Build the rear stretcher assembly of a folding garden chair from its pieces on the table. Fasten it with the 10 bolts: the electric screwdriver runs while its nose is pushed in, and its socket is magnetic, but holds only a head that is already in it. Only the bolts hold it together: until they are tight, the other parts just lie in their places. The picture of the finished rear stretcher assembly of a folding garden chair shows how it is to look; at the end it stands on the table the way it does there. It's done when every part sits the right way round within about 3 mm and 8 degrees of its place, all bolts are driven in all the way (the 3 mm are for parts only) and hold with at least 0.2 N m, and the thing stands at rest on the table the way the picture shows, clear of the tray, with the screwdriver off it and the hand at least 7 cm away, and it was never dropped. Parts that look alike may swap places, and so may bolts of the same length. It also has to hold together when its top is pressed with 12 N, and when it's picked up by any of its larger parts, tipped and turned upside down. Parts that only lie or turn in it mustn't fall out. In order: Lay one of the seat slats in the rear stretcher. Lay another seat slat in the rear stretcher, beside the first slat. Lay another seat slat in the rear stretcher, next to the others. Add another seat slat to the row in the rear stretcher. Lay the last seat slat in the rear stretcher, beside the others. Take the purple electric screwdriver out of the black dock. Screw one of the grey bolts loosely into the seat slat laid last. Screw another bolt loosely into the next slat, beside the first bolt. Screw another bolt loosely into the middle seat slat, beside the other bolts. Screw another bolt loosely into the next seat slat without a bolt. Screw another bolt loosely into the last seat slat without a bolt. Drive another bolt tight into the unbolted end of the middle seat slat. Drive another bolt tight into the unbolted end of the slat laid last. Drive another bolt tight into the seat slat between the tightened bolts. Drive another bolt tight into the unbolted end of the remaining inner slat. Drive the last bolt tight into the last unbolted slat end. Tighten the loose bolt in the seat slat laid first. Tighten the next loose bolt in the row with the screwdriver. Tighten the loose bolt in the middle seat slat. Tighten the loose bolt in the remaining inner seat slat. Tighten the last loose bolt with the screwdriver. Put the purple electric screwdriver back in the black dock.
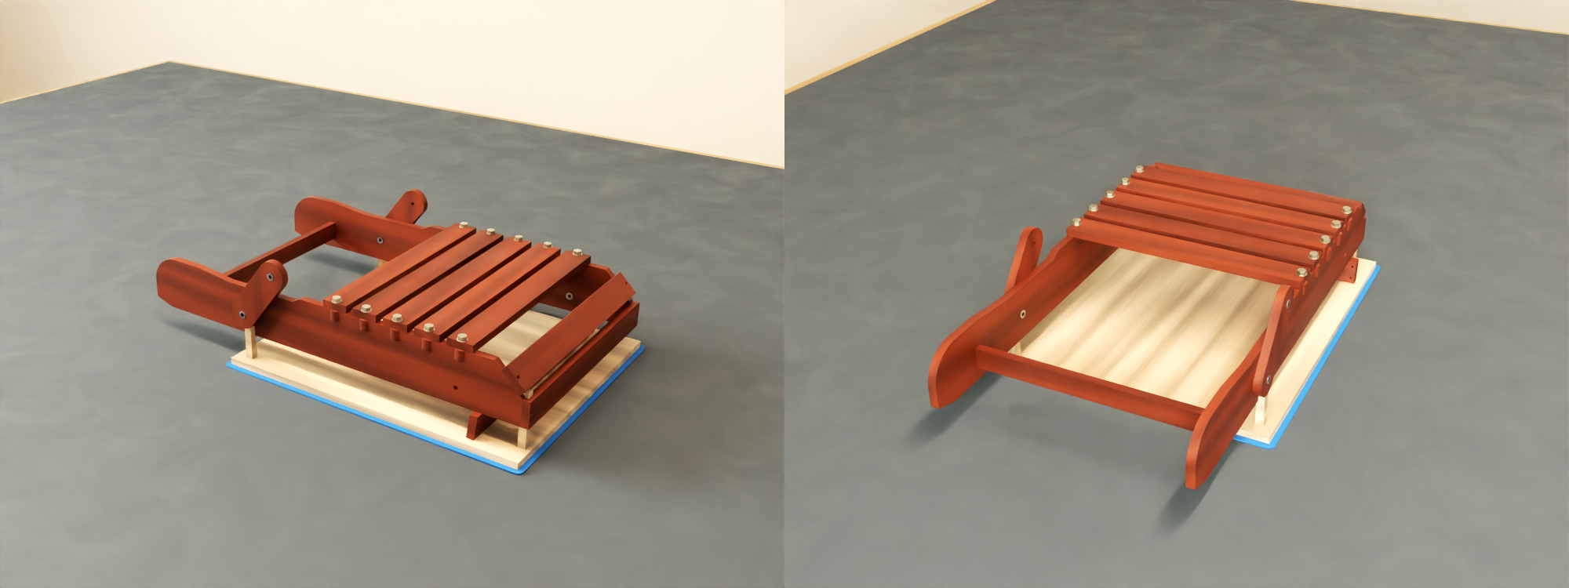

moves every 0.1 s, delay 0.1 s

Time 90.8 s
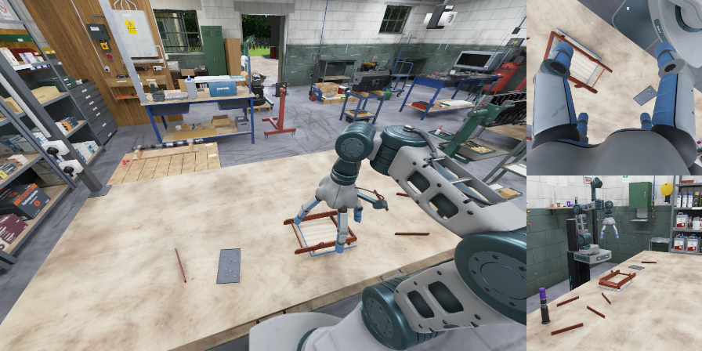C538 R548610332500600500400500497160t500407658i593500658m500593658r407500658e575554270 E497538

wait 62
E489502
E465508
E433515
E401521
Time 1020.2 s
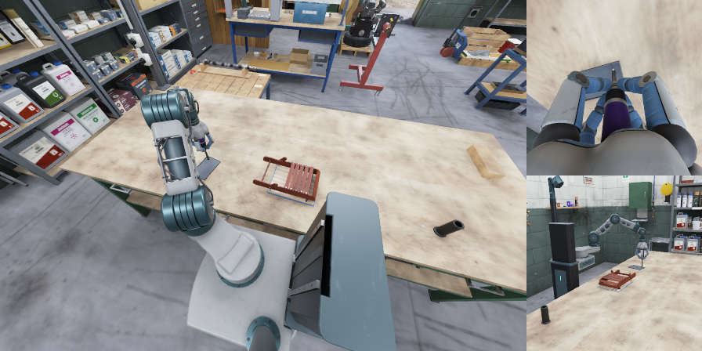C553 R420667418501600502600499502021t500480655i519500656m500520655r481500654e435571353 E425554

R497496501t501522487i461498470m503462471r535498475
R498496501t501522487i461498470m503462471r535498475
R498496501t501522487i461498470m503462471r535498475
R498496502t501522487i461498470m503462471r535498475
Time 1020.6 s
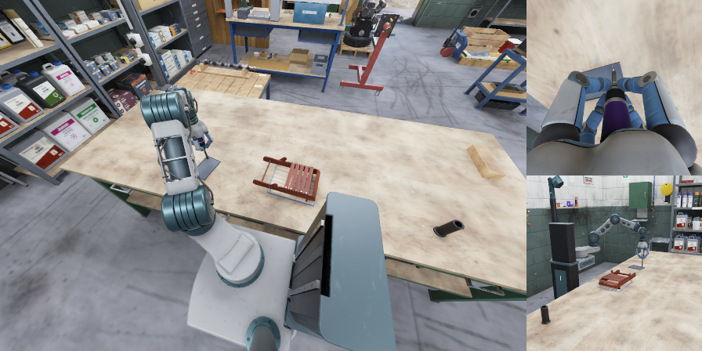C553 R419666419501600502600499502021t500480655i519500656m500520655r481500654e434572353 E425554

R498496502t501522487i461498470m503462471r535498475
R498498501t501522487i461498470m503462471r535498475
R498498501t501522487i461498470m503462471r535498475
R497498501t501522487i461498470m503462471r535498475
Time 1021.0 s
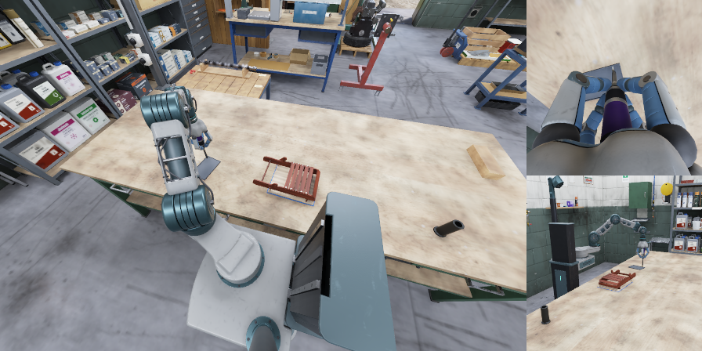C553 R418665419501600502600499502021t500480655i519500656m500520655r481500654e434572353 E425554

R496499501t501522487i461498470m503462471r535498475
R497500501t501522487i461498470m503462471r535498475
R497500501t501522487i461498470m503462471r535498475
Ri461498471m503462472r535498476
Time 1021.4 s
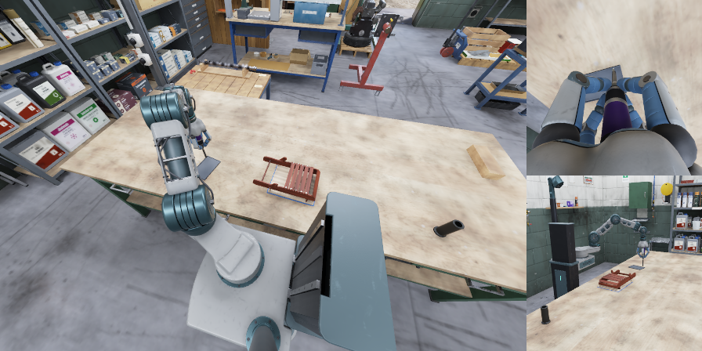C553 R417664420501600503600499502021t500480655i519500656m500520655r481500654e433572354 E425554

Rt501522487i461498470m503462471r535498475
R500500500t501522487i461498470m503462471r535498475
R500498500t501522487i461498470m503462471r535498475
R501497499t501522487i461498470m503462471r535498475
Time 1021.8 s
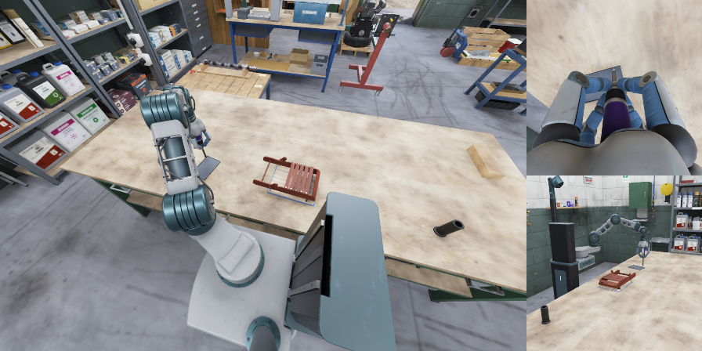C553 R416664420501600503600499502021t500480655i519500656m500520655r481500654e433572354 E425554

R501495498t501522487i461498470m503462471r535498475
R501495496t501522487i461498470m503462471r535498475
R501496495t501522487i461498470m503462471r535498475
R501497497t501522487i461498470m503462471r535498475
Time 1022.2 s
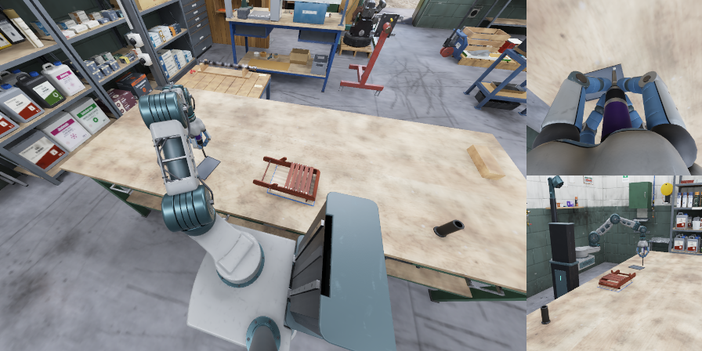C553 R417663419501600503600499502021t500480655i519500656m500520655r481500654e433571353 E425554

Rt501522487i461498470m503462471r535498475
Ri461498470m503462471r535498475
Ri461498470m503462471r535498475
Ri461498470m503462471r535498475
Ri461498470m503462471r535498475
Ri461498470m503462471r535498475
Ri461498470m503462471r535498475
Ri461498470m503462471r535498475
Ri461498470m503462471r535498475
Ri461498470m503462471r535498475
Ri461498470m503462471r535498475
Ri461498470m503462471r535498475
Ri461498470m503462471r535498475
Ri461498470m503462471r535498475
Ri461498470m503462471r535498475
Ri461498470m503462471r535498475
Ri461498470m503462471r535498475
Ri461498470m503462471r535498475
Ri461498470m503462471r535498475
Ri461498470m503462471r535498475
Ri461498470m503462471r535498475
Ri461498470m503462471r535498475
Ri461498470m503462471r535498475
Ri461498470m503462471r535498475
Ri461498470m503462471r535498475
Ri461498470m503462471r535498475
Ri461498470m503462471r535498475
Ri461498470m503462471r535498475
Ri461498470m503462471r535498475
Ri461498470m503462471r535498475
Ri461498470m503462471r535498475
Ri461498470m503462471r535498475
Ri461498470m503462471r535498475
Ri461498470m503462471r535498475
Ri461498470m503462471r535498475
Ri461499470m503462471r535498475
R499500500i461499470m503462471r535498475
R498501503i461499470m503462471r535498475
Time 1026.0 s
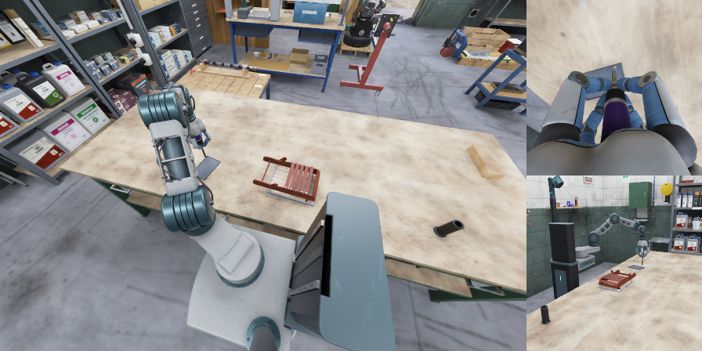C553 R417663418501600502600499502021t500480655i519500656m500520655r481500654e433571352 E425554

R498502505i461499470m503462471r535498475
R498501506i461499470m503462471r535498475
R497500504i461499470m503462471r535498475
Ri461499470m503462471r535498475
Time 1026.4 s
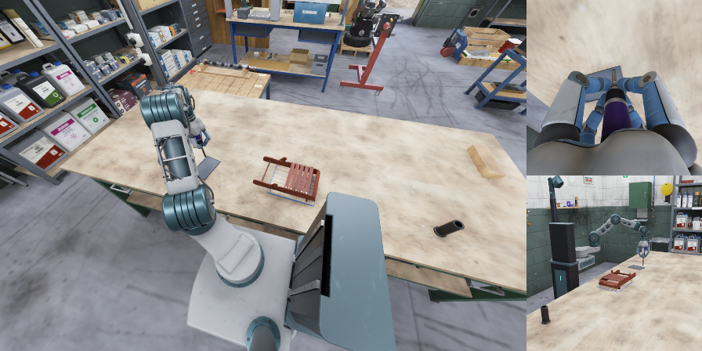C553 R416664420501600502600499502021t500480655i519500656m500520655r481500654e433572354 E425554

Ri461499470m503462471r535498475
Ri461499470m503462471r535498475
R500499500i461499470m503462471r535498475
Ri461499470m503462471r535498475
Rt501522488i461499470m503462472r535498475
Rt501522488i461499470m503462472r535498475
Ri461499470m503462471r535498475
Ri461499470m503462471r535498475
Ri461499470m503462471r535498475
Ri461499470m503462471r535498475
Ri461499470m503462471r535498475
Ri461499470m503462471r535498475
Ri461499470m503462471r535498475
Ri461499470m503462471r535498475
Ri461499470m503462471r535498475
Ri461499470m503462471r535498475
Ri461499470m503462471r535498475
Ri461499470m503462471r535498475
Ri461499470m503462471r535498475
Ri461499470m503462471r535498475
R500500500i461499470m503462471r535499475
Ri461499470m503462471r535499475
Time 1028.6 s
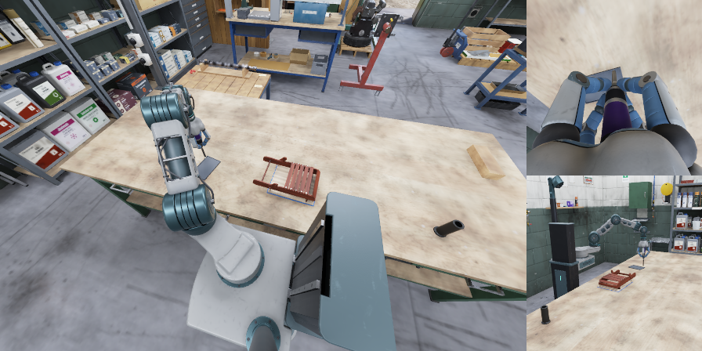C553 R416664421501600502600499502021t500480656i519500656m500520655r481500654e433573354 E425554

Ri461499470m503462472r535499475
Ri461499470m503462472r535499475
Ri461499470m503462471r535499475
Ri461499470m503462471r535499475
Ri461499470m503462471r535499475
Ri461499470m503462472r535499475
Ri461499470m503462472r535499475
Ri461499470m503462472r535499475
R501499499i461499470m503462472r535499475
Ri461499470m503462472r535499475
Ri461499470m503462472r535499475
